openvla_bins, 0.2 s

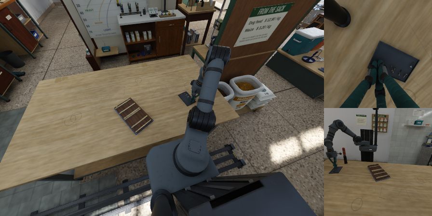R 270 -69 966, -8 57 82, -99 7 -14, 4. Base. Camera 778, 0 -56 -83

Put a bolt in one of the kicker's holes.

126 125 121 128 128 128 0 128 128 128
